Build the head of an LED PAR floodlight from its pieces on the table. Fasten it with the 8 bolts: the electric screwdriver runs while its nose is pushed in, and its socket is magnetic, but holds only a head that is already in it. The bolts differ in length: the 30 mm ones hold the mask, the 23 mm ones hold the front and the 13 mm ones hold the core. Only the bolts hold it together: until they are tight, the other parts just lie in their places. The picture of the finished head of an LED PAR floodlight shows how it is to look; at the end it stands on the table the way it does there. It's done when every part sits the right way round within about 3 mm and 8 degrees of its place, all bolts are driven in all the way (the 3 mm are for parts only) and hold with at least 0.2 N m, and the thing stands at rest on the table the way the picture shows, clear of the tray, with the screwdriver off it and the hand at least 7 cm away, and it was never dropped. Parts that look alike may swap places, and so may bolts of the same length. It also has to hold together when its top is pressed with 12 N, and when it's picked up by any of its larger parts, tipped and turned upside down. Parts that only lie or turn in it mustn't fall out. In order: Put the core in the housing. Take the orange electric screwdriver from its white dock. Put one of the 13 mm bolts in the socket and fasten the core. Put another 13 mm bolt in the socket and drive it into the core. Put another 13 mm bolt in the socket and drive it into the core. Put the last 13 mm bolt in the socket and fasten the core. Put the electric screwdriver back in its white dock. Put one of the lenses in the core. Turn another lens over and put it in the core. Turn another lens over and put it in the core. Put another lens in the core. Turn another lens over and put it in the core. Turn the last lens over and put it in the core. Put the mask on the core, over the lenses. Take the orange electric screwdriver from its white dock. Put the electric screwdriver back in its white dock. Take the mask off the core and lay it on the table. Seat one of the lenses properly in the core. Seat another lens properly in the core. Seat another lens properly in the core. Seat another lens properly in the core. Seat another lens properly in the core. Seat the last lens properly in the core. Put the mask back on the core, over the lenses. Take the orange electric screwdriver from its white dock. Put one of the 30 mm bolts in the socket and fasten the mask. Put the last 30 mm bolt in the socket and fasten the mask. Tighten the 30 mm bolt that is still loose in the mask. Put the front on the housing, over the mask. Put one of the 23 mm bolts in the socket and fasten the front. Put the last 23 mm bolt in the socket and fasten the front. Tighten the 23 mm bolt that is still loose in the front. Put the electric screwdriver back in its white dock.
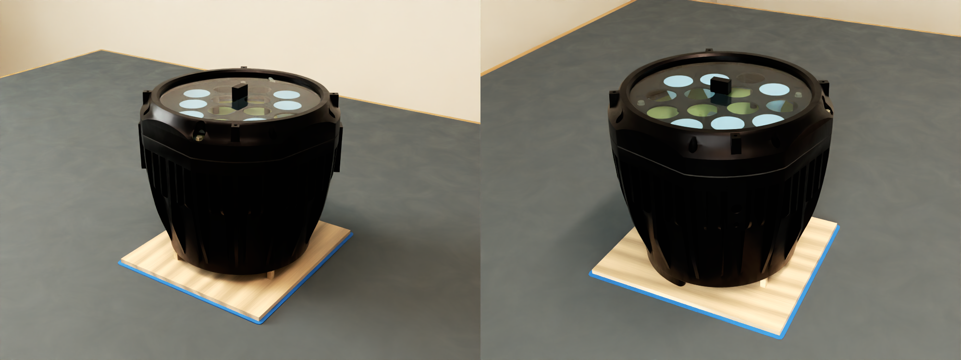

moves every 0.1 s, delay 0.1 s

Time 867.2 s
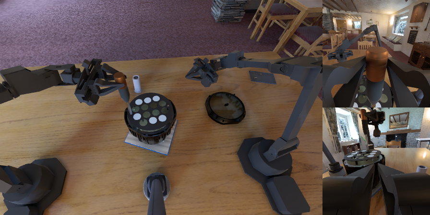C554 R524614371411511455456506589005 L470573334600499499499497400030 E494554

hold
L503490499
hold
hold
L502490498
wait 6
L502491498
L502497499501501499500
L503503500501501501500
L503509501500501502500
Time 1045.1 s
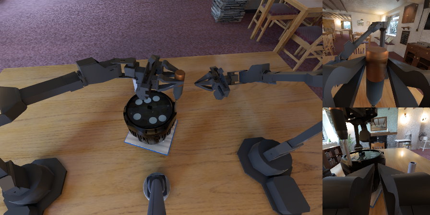C554 R532612357402511483483505598006 L513572336599498485484496401030 E494554

L500504497500500501500
L501510499500500502500
L502516500500501504500
L503523501500501505500
L503527502500501506500
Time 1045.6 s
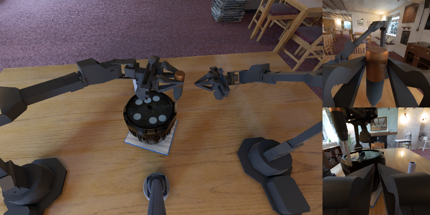C554 R532612357402511483483505598006 L513573336599499485485496401030 E494554

L503527503500500506500
L503528503
hold
hold
L502527502
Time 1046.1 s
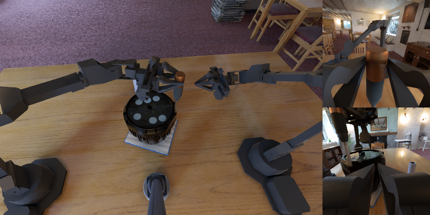C554 R532612357402511483483505598006 L513574336599499485485496401030 E494554

hold
hold
hold
hold
hold
